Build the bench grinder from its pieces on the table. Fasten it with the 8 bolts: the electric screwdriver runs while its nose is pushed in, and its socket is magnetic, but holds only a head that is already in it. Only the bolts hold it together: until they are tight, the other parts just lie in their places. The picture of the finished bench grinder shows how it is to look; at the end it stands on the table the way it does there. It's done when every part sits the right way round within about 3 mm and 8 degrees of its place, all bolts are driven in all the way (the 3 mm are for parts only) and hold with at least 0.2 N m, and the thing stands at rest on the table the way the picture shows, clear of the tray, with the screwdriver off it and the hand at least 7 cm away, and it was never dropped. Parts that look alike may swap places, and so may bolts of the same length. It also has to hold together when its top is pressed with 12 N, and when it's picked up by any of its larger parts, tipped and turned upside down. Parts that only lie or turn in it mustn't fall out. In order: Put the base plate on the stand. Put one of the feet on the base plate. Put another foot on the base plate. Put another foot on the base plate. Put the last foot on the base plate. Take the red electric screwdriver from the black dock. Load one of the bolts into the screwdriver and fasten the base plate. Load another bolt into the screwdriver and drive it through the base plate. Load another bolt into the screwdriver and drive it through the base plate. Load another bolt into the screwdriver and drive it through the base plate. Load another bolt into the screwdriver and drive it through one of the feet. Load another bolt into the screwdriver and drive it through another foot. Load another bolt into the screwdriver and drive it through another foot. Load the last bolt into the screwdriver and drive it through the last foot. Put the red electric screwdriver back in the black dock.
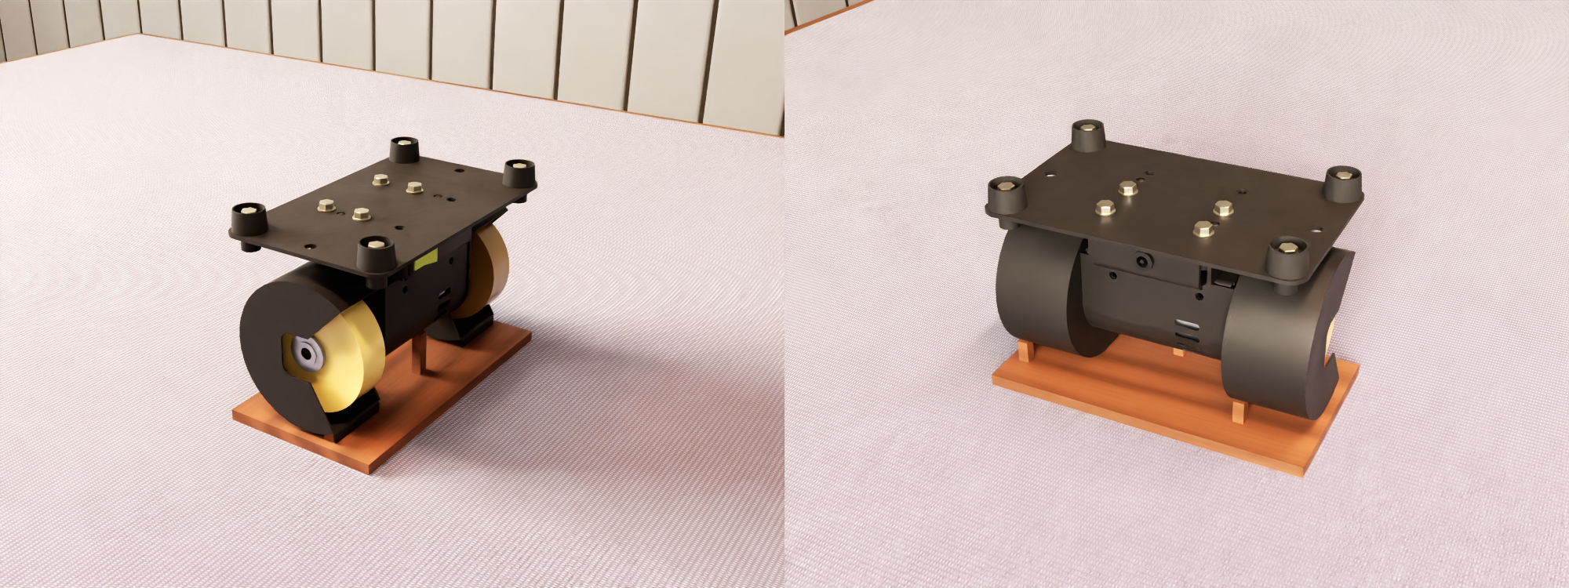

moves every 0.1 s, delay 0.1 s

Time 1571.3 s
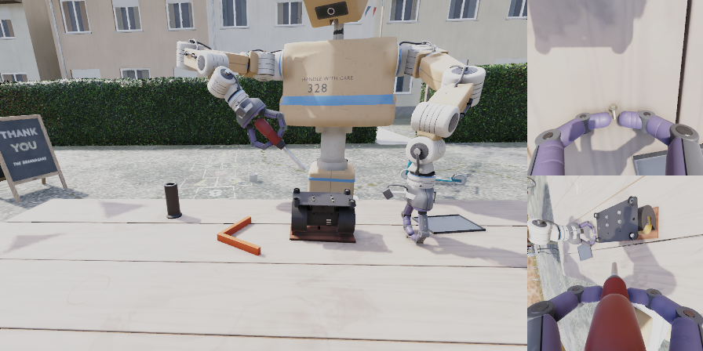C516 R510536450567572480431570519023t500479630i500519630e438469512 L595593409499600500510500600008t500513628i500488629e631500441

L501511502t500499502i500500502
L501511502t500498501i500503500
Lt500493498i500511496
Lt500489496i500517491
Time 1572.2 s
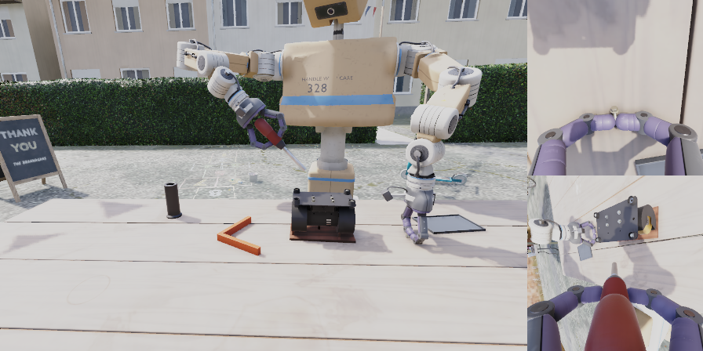C516 R510536450567572480431570519023t500479630i500519630e439469512 L594594409499600500510501600000t500509624i500492625e630500442

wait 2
L502506503
L502503503
L502500503
L501497503i500514493
L501495502i500514492
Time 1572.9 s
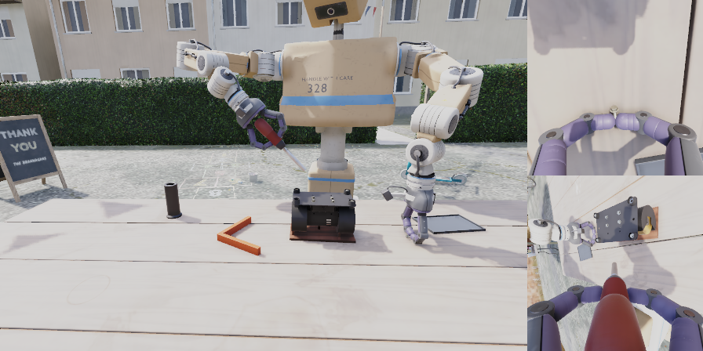C516 R510536449567572480431570519023t500479630i500519630e439469512 L594594409499600500510500600000t500508626i500493626e630500441

L502493502t500489495i500517490
R501498502 L502486502i500517489e501490496
L502478501t500489494i500518488
L501482501t500489493
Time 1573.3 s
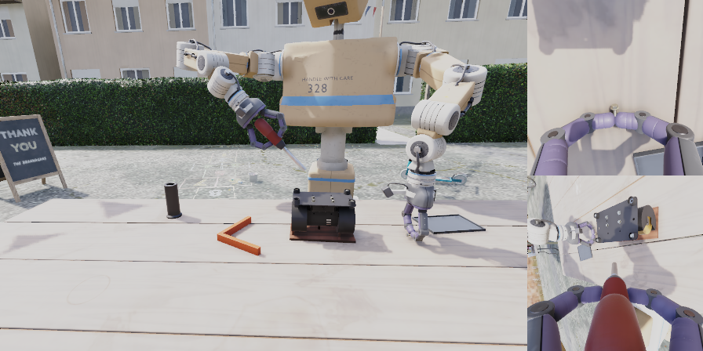C516 R510536449567572480431570519023t500479630i500519630e438469513 L595590409499600500510500600000t500507628i500493629e633496440

L501492501i500519486
hold
hold
hold
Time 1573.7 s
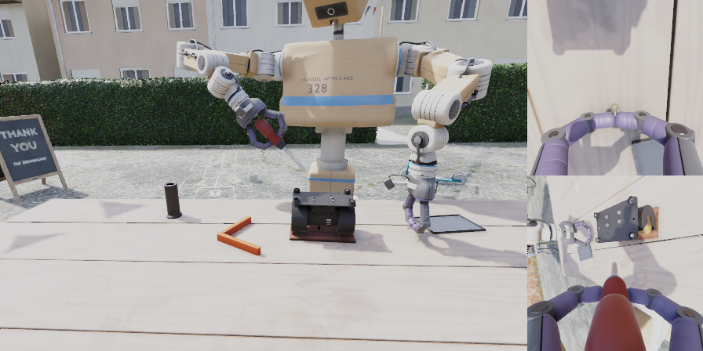C516 R510536449567572480431570519023t500479630i500519630e438469513 L595587409499600500510500600000t500507628i500493629e633495440

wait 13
L501500502
L501502502
L501506502
L501508502
L501509501500500499500
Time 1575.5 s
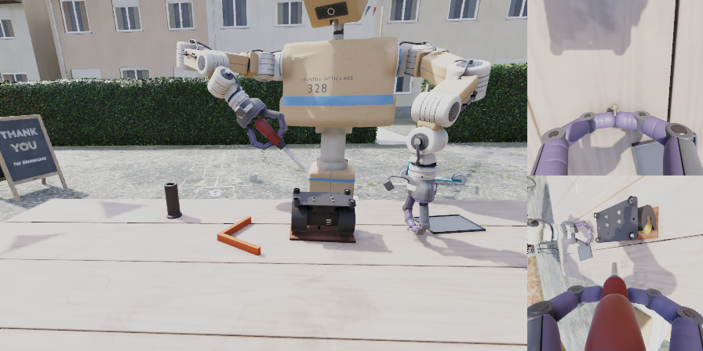C516 R510536449567572480431570519023t500479630i500519630e438469513 L595589409499600500510500600000t500507628i500493629e632497440

L501508501
L500505501
L500503501
hold
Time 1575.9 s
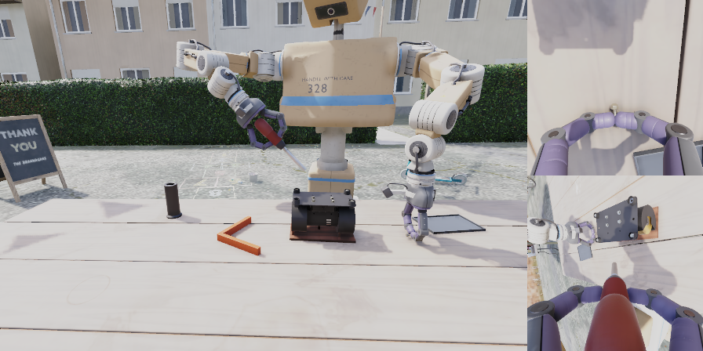C516 R510536449567572480431570519023t500479630i500519630e438469513 L594592409500600500510500600000t500507628i500493629e629499441

L501499502
hold
hold
hold
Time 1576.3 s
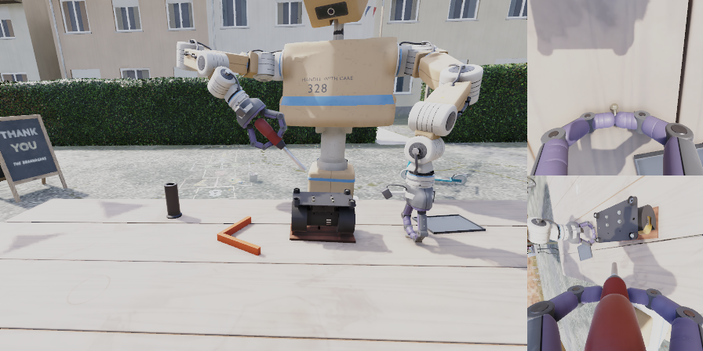C516 R510536449567572480431570519023t500479630i500519630e438469513 L594593409500600500510500600000t500507628i500493629e629499441

hold
hold
Lt500492495i500514490
Lt500498499i500505498
Lt500501500i500499500
Lt500502500i500498500
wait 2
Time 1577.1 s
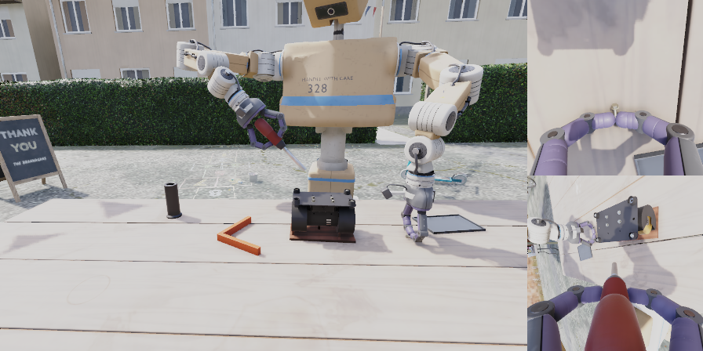C516 R510536449567572480431570519023t500479630i500519630e438469513 L594593409500600500510500600001t500509628i500492629e629499441

Lt500501501i500498501
Lt500502501
Lt500503501i500497501
L502498502
L502497502t500502501i500498501
L501494502
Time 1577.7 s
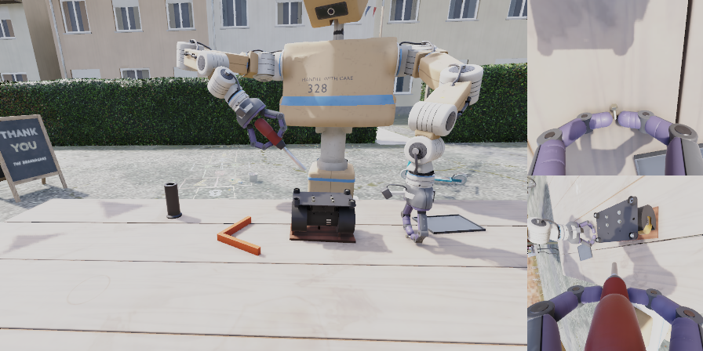C516 R510536449567572480431570519023t500479630i500519630e438469513 L594593409500600500510500600007t500512629i500489630e630499441

Ri500477485 L501490502
L502487502
L502487502
L502490501
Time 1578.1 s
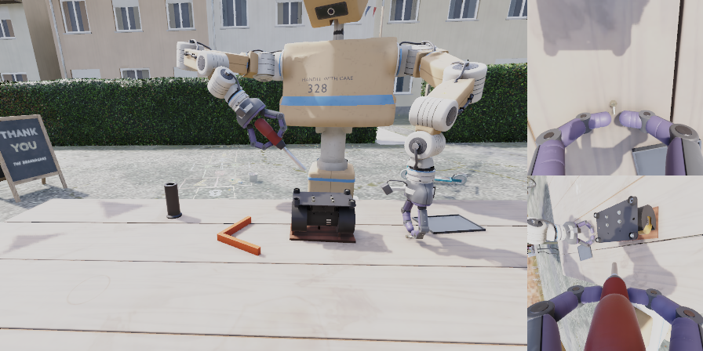C516 R510536449567572480431570519023t500479630i500519630e438469513 L594589409500600500510500600008t500513630i500488631e632496440

L501493501
hold
hold
hold
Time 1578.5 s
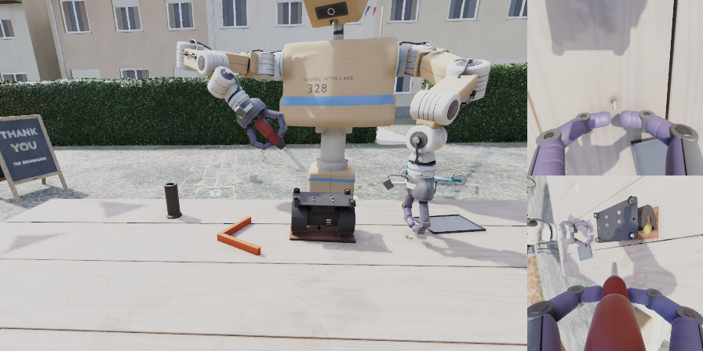C516 R510536449567572480431570519023t500479630i500519630e438469513 L594587409500600500510500600008t500513630i500488631e632496440

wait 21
L502501501
L502505501
L502507502
L502507501499501501500
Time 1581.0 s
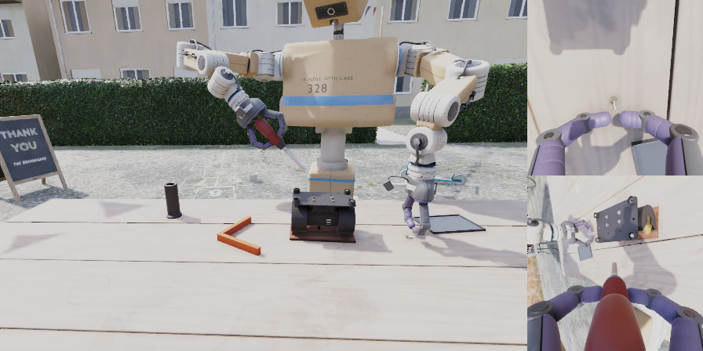C516 R510536449567572480431570519023t500479630i500519630e438469513 L595588409500600500510500600008t500513630i500488631e632497440

L501507501
L501506502
L501505502500500500500
L502505501
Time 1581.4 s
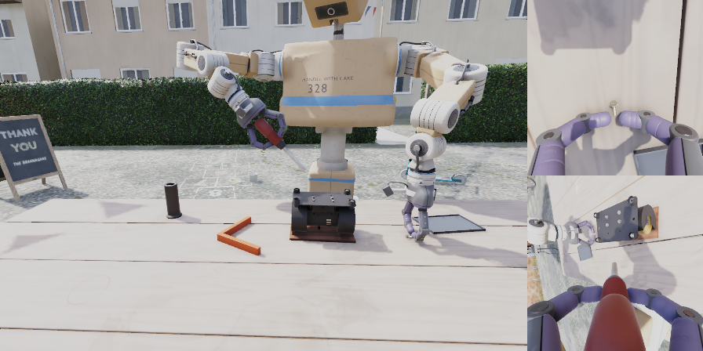C516 R510536449567572480431570519023t500479630i500519630e438469513 L595592409500600500510500599008t500513630i500488631e631499441

L501505501
L501506501
L502508501i500499501
L502510501
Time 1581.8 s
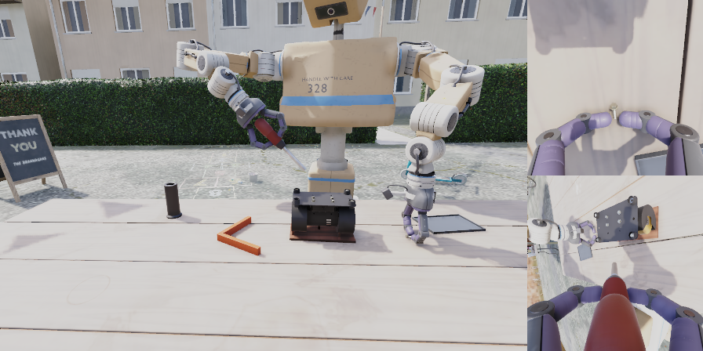C516 R510536450567572480431570519023t500479630i500519630e438469512 L595593409500600500510500599007t500513628i500489629e630499441

L502511502t500499501i500502500
L502511502t500494499i500509497
Lt500489496i500516492
Lt500489497i500517492
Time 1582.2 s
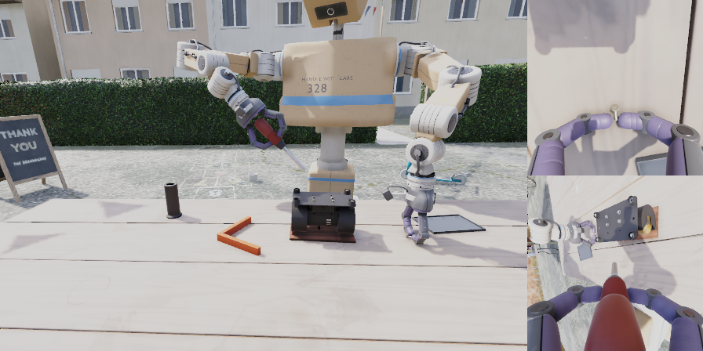C516 R510536450567572480431570519023t500479630i500519630e439469512 L595594408500600500511500599000t500509624i500493625e629500441

Li500514494
hold
Lt500492498
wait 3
L502507503
L502504503
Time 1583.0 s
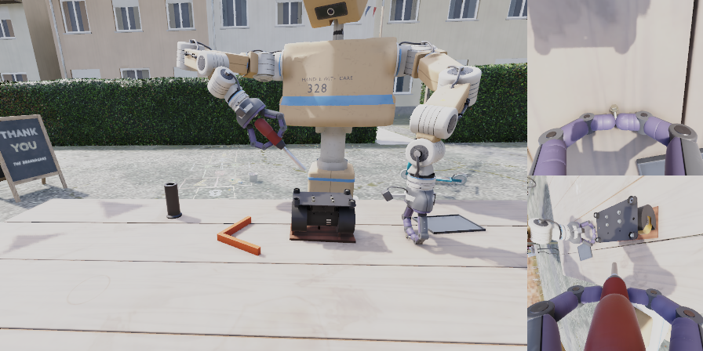C516 R510536450567572480431570519023t500479630i500519630e439469512 L595594408500600499511501599000t500509625i500493625e629500441

L502501503
L503499503
L502496504t500492496i500514491
L502494503i500515490
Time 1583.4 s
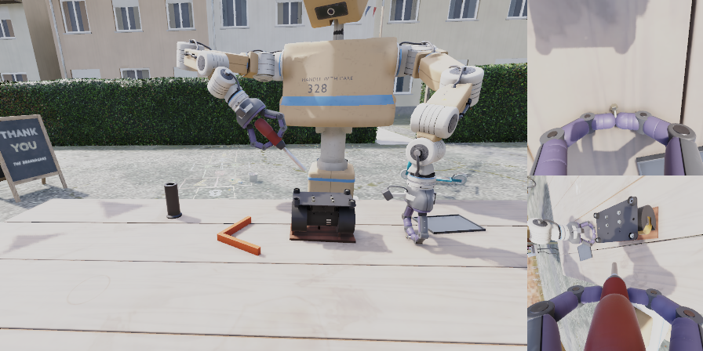C516 R510536449567572480431570519023t500479630i500519630e438469512 L595594409500600500511500599000t500508627i500493627e631500441

L501488502t500489494i500517489
L501479502
L502480502
L502490502i500518487
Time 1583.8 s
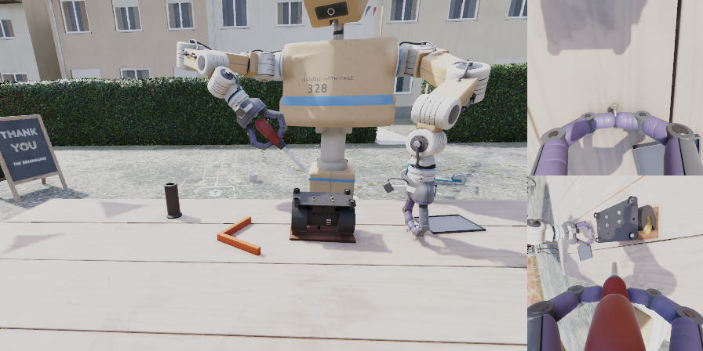C516 R510536449567572480431570519023t500479630i500519630e438469513 L595587409500600499511501599000t500508628i500493628e633496440

Lt500489493
hold
hold
hold
hold
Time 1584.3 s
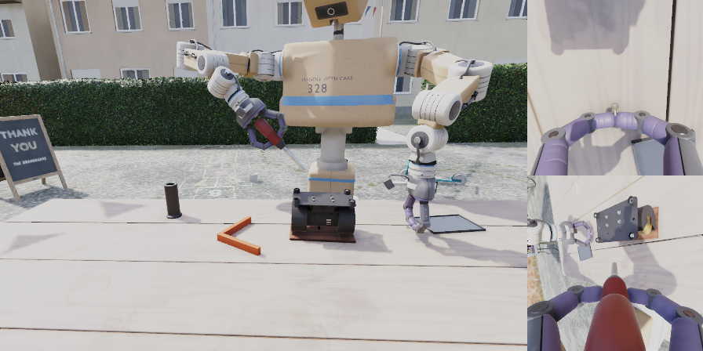C516 R510536449567572480431570519023t500479630i500519630e438469513 L595587409500600500510500599000t500507628i500493629e633496440

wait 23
R502498501 L501498502
R506498500 L501496502
R513498498 L502494503501501502500
R522499496 L502491504503502505500
R529500495 L502490505506503507500e509493498
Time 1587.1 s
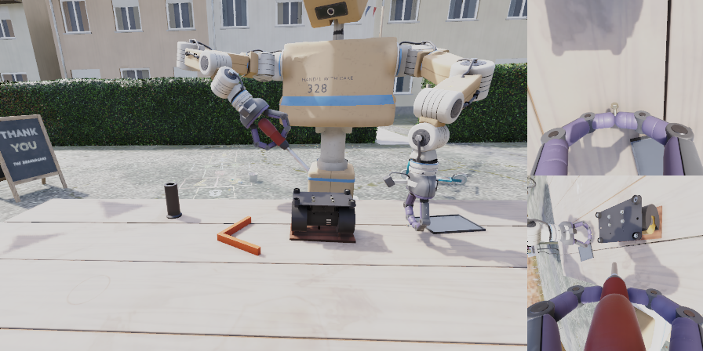C516 R515536448567572480431570519023t500479630i500519630e440469509 L595585410497600502512499599000t500507628i500493629e636495439

R536501493 L503491507508505510500
R540501491e521501472 L503491509509505513500e514493499
R542501490 L503491511510506514500
R543503490 L504493512510506515500
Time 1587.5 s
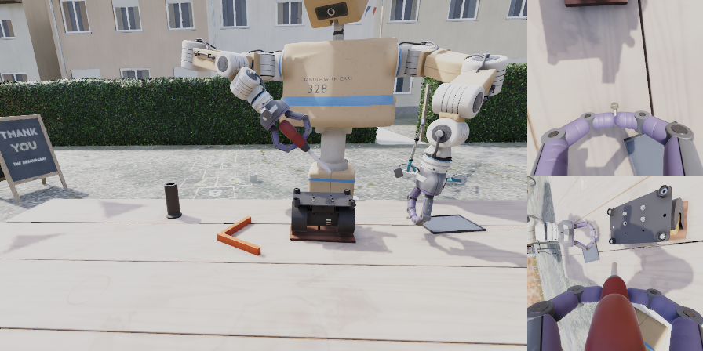C516 R532537443567572481431570519023t500479630i500519630e449470497 L595581413480597516521488597000t500507628i500493629e643492439

R542505491 L504496513511506515500
R542507491 L504496514511506515500
R540510490499501500500 L502496515510506514500
R540512490 L502497516510506514500i500519486
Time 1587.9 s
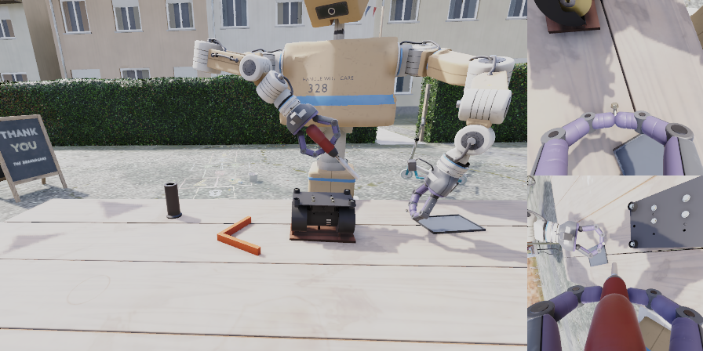C516 R550542438567572481431569519023t500479630i500519630e461474486 L596580419463587533533479592000t500507628i500493629e645494440

R539513490 L502498516511506514500e481505499
R536514491e535510483 L502498514510506514500
R533515493 L501497513508505512500
R528514494 L500497512507504510500
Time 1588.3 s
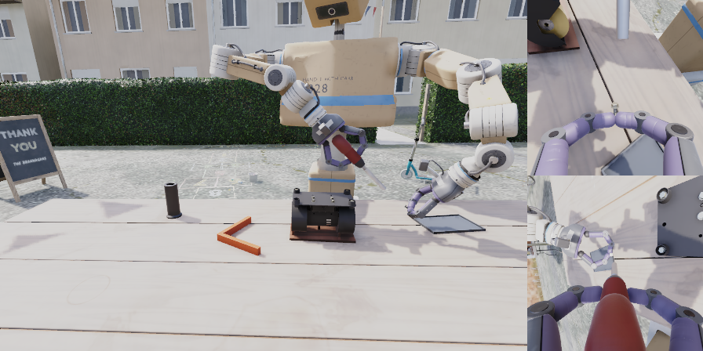C516 R567548434567572480431570519023t500479630i500519630e476479478 L597579424450572548546474585000t500507628i500493629e639497440

R520513496 L500498510505503507500
R512509497 L500497507503502504500
R507506500
R504503501 L499498504
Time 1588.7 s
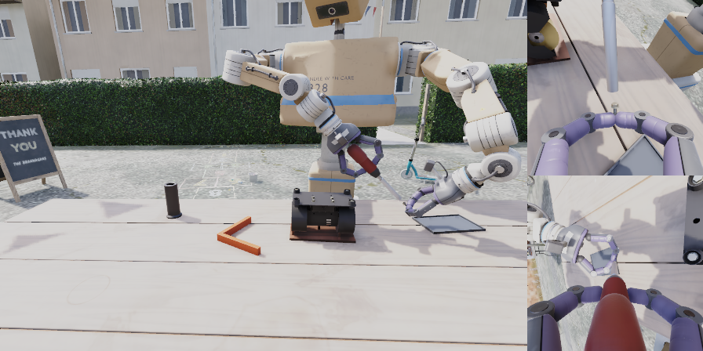C516 R574554432567572480431570519023t500479630i500519630e484483476 L597579426447566554550473582000t500507628i500493629e636499441

R501500502
L500497503
hold
hold
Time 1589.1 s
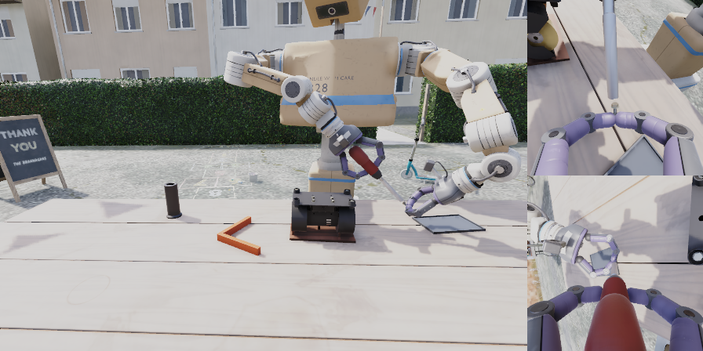C516 R574554432567572480431570519023t500479630i500519630e484483476 L597579426447566554550473582000t500507628i500493629e636499440

R499498501
L499498503
hold
hold
hold
hold
hold
hold
hold
hold
hold
hold
hold
hold
hold
Lt500490493
hold
hold
hold
hold
hold
hold
hold
hold
hold
hold
hold
hold
hold
hold
hold
hold
hold
hold
Li500519485
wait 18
R500499502501501500500
R502501502502502500500
R503502502502502500500
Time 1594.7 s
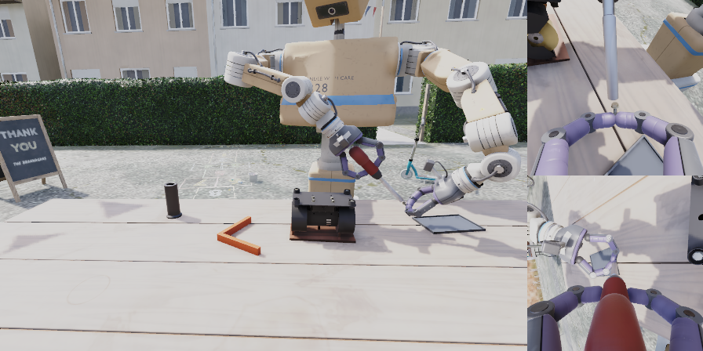C516 R575555432566572480431569521023t500479630i500519630e485484476 L597579426447566554550473582000t500508628i500493629e636499440

R502500501
R501499501499499500500
R500498502495496501500 Lt500490494
R500498502495496501500
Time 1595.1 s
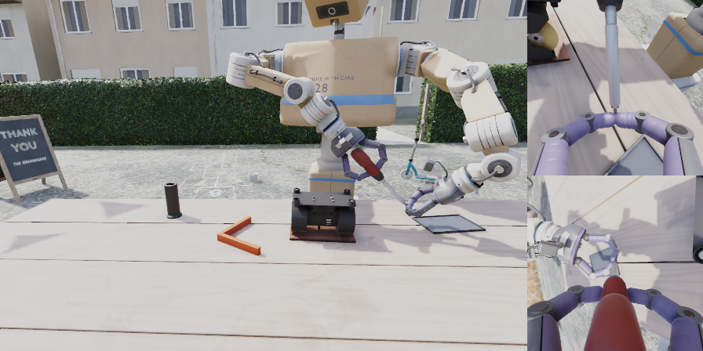C516 R576555432566572480430569518023t500479630i500519630e486484475 L597579426447566554550473582000t500508628i500493629e636499440

R500498502501501499500
R500499502506506498500
R499498501507508498500
R499497501506506499500
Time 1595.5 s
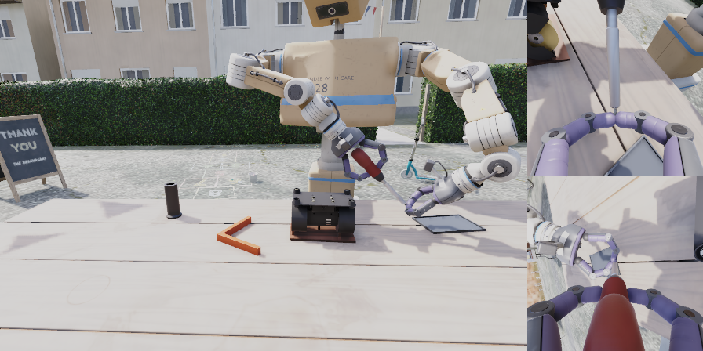C516 R576556432566572480433569526023t500479630i500519630e486485476 L597579426447566554550473582000t500508628i500493629e636499440

R499497501501501500500
R499497501497497500500
R499497502496496501500
R498496502497497501500
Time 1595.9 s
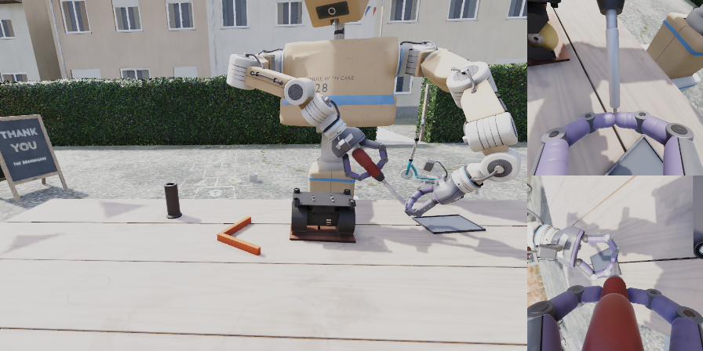C516 R576556432566572480432569524023t500479630i500519630e486485475 L597579426447566554550473582000t500508628i500493629e636499440

hold
hold
hold
hold
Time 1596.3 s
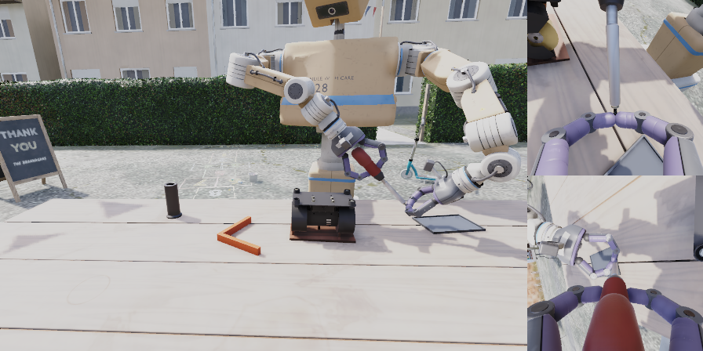C516 R576555432566572480432569523023t500479630i500519630e486484475 L597579426447566554550473582000t500508628i500493629e636499440

hold
hold
hold
Ri500478486
hold
hold
hold
hold
hold
hold
Li500519484
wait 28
R498497501
R498496501
R498497502
hold
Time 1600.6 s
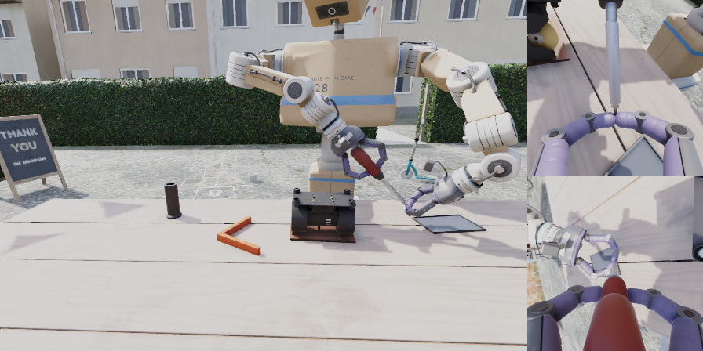C516 R576555432566572480432569523023t500479630i500519630e485484476 L597579426447566554550473582000t500508628i500493629e636499440

R499499502
R500499501498498500500
R501499501494494501500
R500499501491491502500
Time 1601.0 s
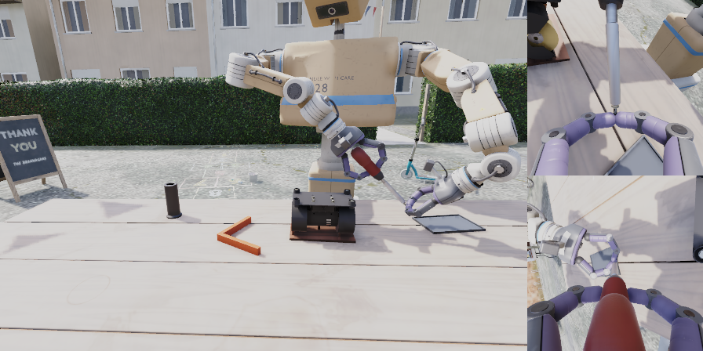C516 R576555432567572480430570517023t500479630i500519630e485484475 L597579426447566554550473582000t500508628i500493629e636499440

R499499502491490503500
R499499502492491502500
R499499501493493502500
R500498501497497501500
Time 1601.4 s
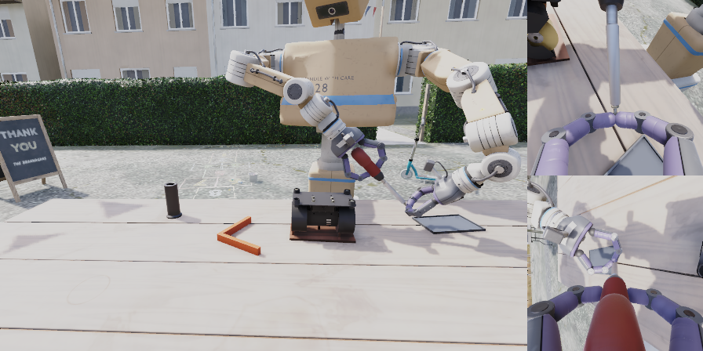C516 R576556432567572480427568499023t500479630i500519630e486483475 L597579426447566554550473582000t500508628i500493629e636499440

R500497501503504499500
R500498502508509498500
R500498502509510497500t500514492
R500498502509510497500
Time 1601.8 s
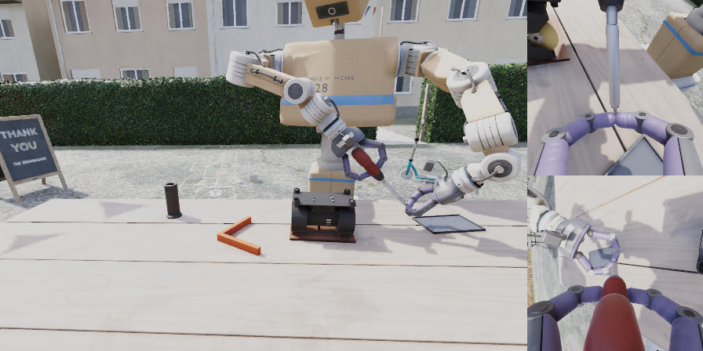C516 R576555432567572480429569512023t500479630i500519630e486484475 L597579426447566554550473582000t500508628i500493629e636499440

R499498502510510498500
R499498501509510498500
R500498501509510497500
R500498502509510497500
